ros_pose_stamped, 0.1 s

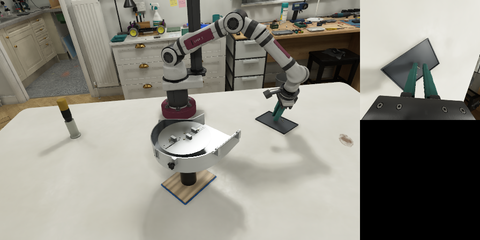R 151 418 30, -35 -7 -93, -94 3 35, 14. Camera 993 50 613, -83 -4 -56, 1 100 -9
pose: {position: {x: 0.1509, y: 0.4178, z: 0.0298}, orientation: {x: 0.690, y: -0.700, z: -0.101, w: 0.150}}
gripper: {position: 0.0140}

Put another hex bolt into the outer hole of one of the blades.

pose: {position: {x: 0.1507, y: 0.4171, z: 0.0302}, orientation: {x: 0.587, y: -0.775, z: -0.121, w: 0.199}}
